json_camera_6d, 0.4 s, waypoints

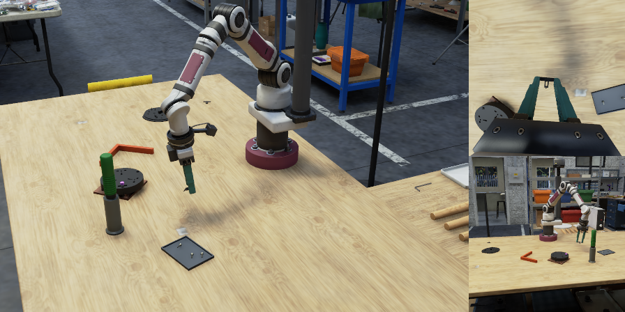R -119 78 1544, 11 81 58, 26 54 -80, 29. Camera 1605, -1 -89 -45
{"arm": {"position": [-0.119, 0.078, 1.544], "rotation": [0.959, -0.238, 0.152, 0.260, 0.538, -0.802], "gripper": 0.029}}

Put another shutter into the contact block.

{"arm": {"position": [-0.245, 0.040, 1.612], "rotation": [0.984, 0.037, -0.176, -0.171, 0.490, -0.854], "gripper": 0.000}}
